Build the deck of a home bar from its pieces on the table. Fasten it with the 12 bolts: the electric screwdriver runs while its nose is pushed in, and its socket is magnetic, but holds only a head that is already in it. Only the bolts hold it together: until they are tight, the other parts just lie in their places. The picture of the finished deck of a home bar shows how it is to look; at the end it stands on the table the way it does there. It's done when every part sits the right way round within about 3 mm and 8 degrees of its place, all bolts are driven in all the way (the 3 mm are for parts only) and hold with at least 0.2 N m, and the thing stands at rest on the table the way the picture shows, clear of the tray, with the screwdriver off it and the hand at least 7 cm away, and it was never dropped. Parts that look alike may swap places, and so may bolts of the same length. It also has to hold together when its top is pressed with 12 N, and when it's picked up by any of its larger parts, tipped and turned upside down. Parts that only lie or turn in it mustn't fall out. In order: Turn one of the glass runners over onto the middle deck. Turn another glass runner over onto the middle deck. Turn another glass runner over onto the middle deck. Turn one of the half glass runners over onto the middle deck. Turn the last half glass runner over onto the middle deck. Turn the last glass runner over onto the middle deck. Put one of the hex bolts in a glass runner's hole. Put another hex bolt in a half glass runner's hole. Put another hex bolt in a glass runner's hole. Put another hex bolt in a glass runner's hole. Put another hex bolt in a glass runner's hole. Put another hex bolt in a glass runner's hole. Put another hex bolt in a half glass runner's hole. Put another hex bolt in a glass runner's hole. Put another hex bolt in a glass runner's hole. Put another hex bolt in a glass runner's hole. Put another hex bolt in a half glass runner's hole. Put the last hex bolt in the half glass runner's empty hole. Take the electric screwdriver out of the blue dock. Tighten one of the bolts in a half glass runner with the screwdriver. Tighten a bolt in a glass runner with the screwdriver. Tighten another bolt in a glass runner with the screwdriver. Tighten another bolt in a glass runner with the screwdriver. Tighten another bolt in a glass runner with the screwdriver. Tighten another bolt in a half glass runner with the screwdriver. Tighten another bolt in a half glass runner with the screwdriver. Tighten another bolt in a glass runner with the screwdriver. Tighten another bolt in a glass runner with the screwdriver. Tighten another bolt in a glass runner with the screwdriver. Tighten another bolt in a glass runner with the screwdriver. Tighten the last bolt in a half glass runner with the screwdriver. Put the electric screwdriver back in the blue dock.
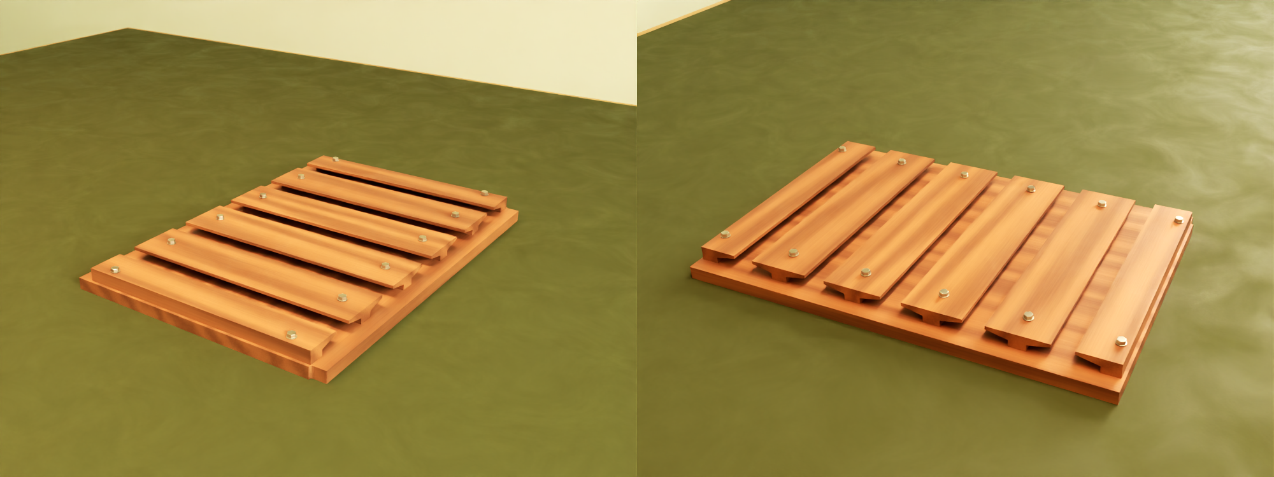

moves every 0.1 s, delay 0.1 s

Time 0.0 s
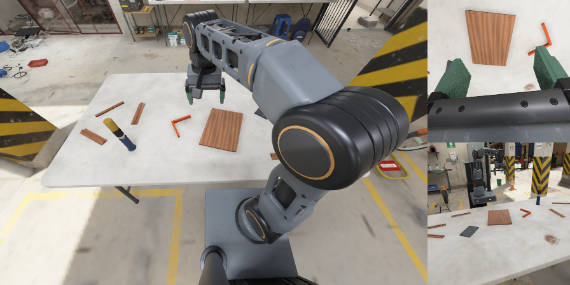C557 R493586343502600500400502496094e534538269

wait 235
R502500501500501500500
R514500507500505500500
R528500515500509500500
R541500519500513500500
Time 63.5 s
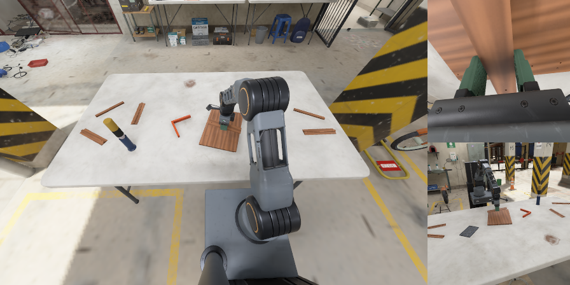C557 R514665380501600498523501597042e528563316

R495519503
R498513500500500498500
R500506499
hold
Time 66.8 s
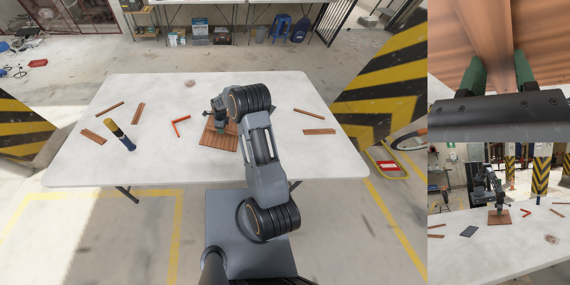C557 R511675381512599497524500597042e523570321

R500501500
R500502500
hold
R500501500
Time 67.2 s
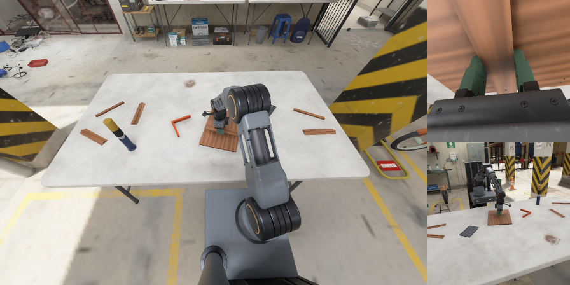C557 R511676382512599497524500597042e523571321

R500502500
hold
hold
hold
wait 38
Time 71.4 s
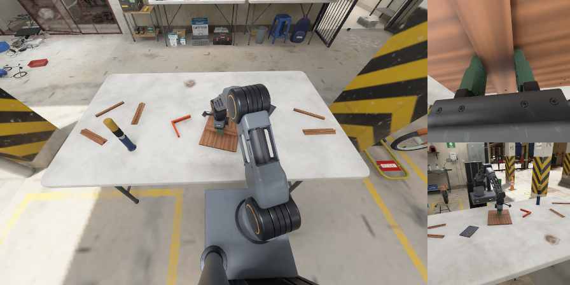C557 R511676382511599497524500597042e523571321

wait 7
R500502500500500500514
R500502500500500500506
hold
hold
hold
R500497500
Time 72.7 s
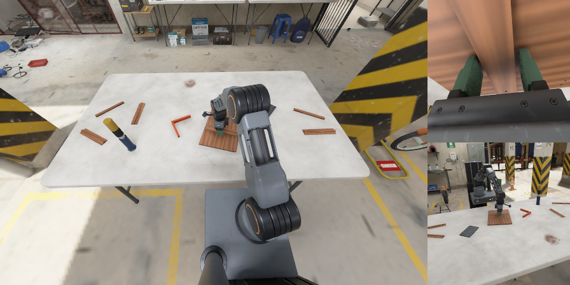C557 R511677381511599497524500597056e523571321

R500494500
R500491500
R500489501
R500486501
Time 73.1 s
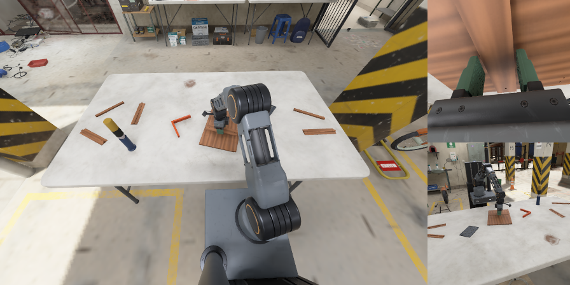C557 R511674382511599497524500597048e523570320

R500484501
R500481500
R500477500
R501471500
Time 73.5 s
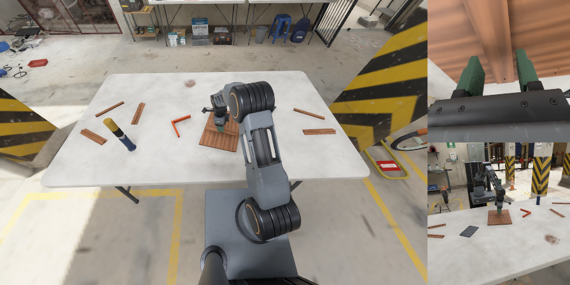C557 R511668382511599497524500597048e524567318

R501468500
R501477500
R500490501
hold
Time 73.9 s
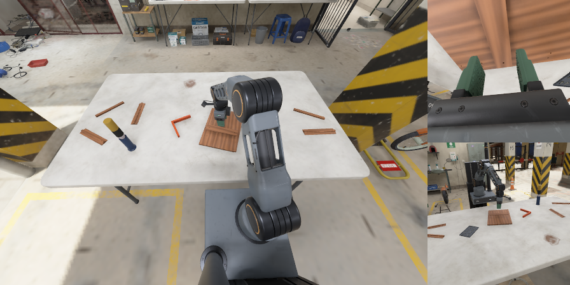C557 R511656382511599497524500597048e525562314

hold
hold
hold
R500497500
R500490500e500490500
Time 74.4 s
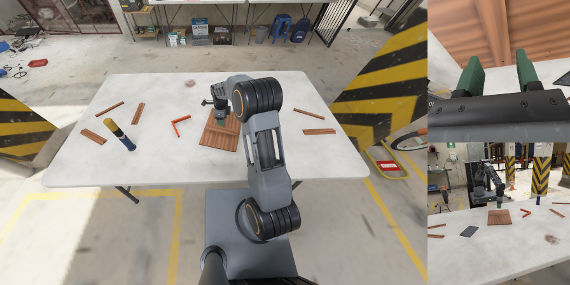C557 R511656382511599497524500597048e525562314

R500484500e499483500
R500484500e499482501
R500492499
R500497500
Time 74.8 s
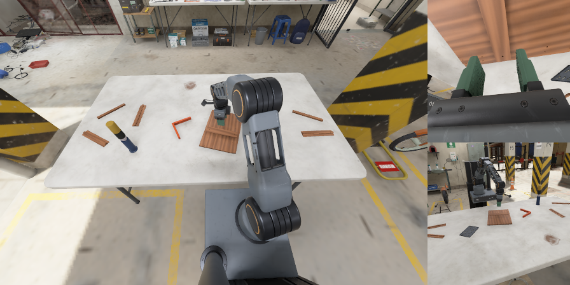C557 R511656382511599497524500597048e525562314

hold
hold
hold
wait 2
R502500500 B500500495
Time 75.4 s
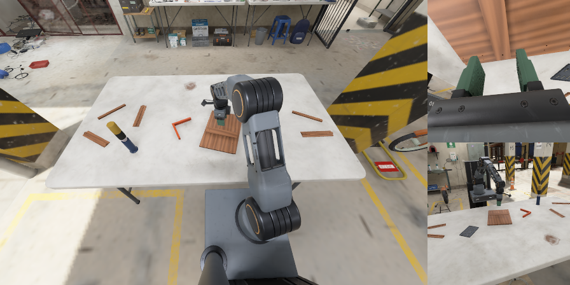C557 R511656382511599497524500597048e525562314

R507500501500501500500 B501500486
R514500503500503500500 B501500475
R519500504500504500500 B502500466
R521500503500504500500 B502500458
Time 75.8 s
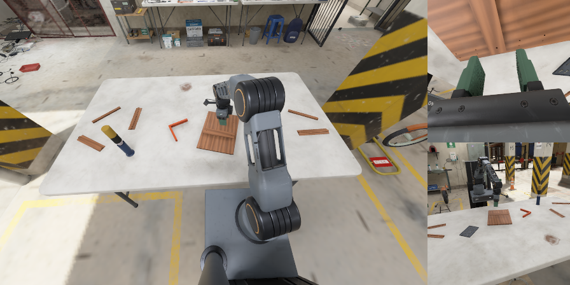C557 R515656383511599496527500596048e525562314

R520500503500504500500 B502500450
R519500503500504500500 B502500442
R518499502500504500500 B503500436
R517500502500503500500 B504500429
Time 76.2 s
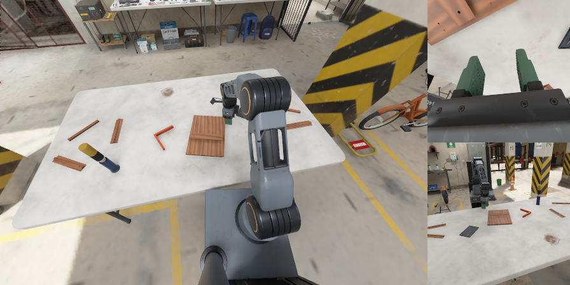C557 R523656384511599496532500595048e528561314

R516500502500503500500 B504500425
R514500501500503499500 B503500420
R512500501 B503500417
R510500500500502500500 B504500415
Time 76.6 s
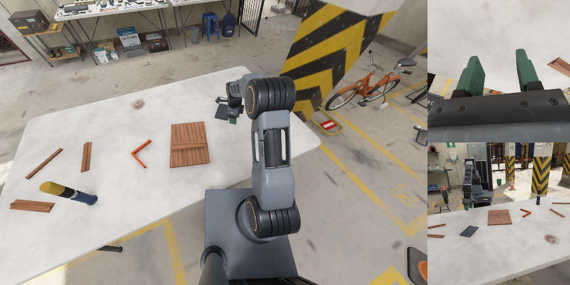C557 R529656385512599495537500593048e531561315

R506500500 B504500415
R504500500 B504500414
B504500415
R500500500 B504500417
